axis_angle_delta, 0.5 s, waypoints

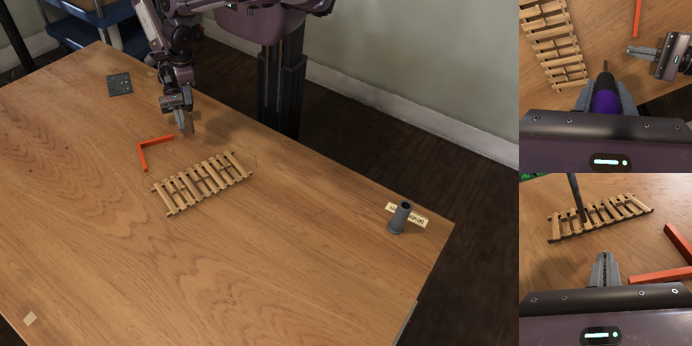R 345 -105 59, 52 75 -40, 82 -58 -3, 2. L 362 -30 235, 0 -1 -100, -57 -82 0, 31. Base. Camera 994 727 964, -53 -40 -75, -61 79 1

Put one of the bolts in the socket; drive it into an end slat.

right position: 1.5 5.8 0.1; rotation: 0.67 -0.74 0.07 7.6; gripper: 0.0
left position: 0.0 0.0 0.1; gripper: 0.0
base: 0.0 0.0 0.0
